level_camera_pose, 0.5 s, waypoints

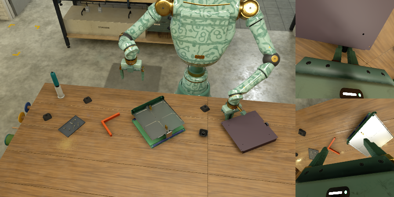R -121 1091 1187, 0 100 0, 99 0 -15, 110. L 471 1362 1081, -1 100 -1, -94 -1 -35, 17. Base. Camera 1385, -2 73 68, 100 3 0
R470773547500600500599500485110 L618840520499600499406499465017 B500500500

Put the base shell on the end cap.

L622840540499600500400499495000
